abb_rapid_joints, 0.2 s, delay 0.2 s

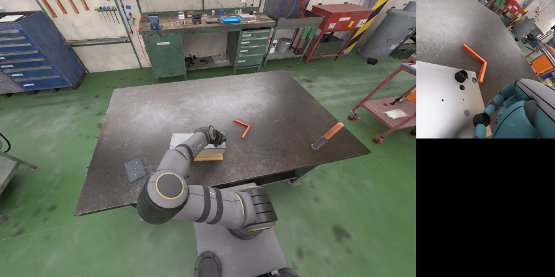R joints -87 58 -80 131 42 31 43, 415 -2 923, -1 0 -100, 50 -86 -1, 6, tips 14 26 90, 15 52 91, 5 36 58. Torso joints 587. Base. Camera 11 145 1550, 58 -12 -80, -20 -98 0
MoveAbsJ [-87.2,58.0,-80.3,130.8,42.0,31.5,43.4], vmax, fine, tool0;
g_MoveTo 5.7;
Set_thumb [14.5,25.8,90.3];
Set_index [14.9,52.1,91.3];
Set_middle [5.3,36.3,58.2];
Set_torso [587.4];
Set_base [0.0,0.0,0.0];

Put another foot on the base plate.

MoveAbsJ [-85.6,58.8,-77.2,130.3,43.3,29.8,44.0], vmax, fine, tool0;
g_MoveTo 3.8;
Set_thumb [14.7,27.0,89.5];
Set_index [14.8,50.8,90.8];
Set_middle [5.3,36.3,57.8];
Set_base [-0.1,-0.2,0.0];
